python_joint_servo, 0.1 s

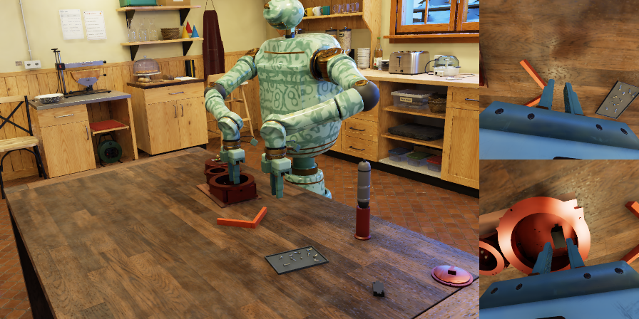R joints 76 -11 -98 62 102 -92 111, 437 109 81, 0 0 -100, 13 99 0, 28. L joints 69 65 -82 97 102 -89 50, 448 382 108, 0 0 -100, 17 99 0, 20. Torso joints 349. Base. Camera 1239 1412 615, -51 -81 -29, -83 55 -6
right.servo_j([1.330, -0.186, -1.717, 1.081, 1.772, -1.599, 1.930])
right.gripper.move(0.028)
left.servo_j([1.203, 1.130, -1.432, 1.699, 1.784, -1.553, 0.877])
left.gripper.move(0.020)
torso.move(0.349)
base.move(0.000, 0.000, 0.000)

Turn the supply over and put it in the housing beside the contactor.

right.servo_j([1.375, -0.172, -1.698, 1.133, 1.822, -1.648, 1.974])
left.servo_j([1.205, 1.128, -1.434, 1.699, 1.783, -1.558, 0.881])
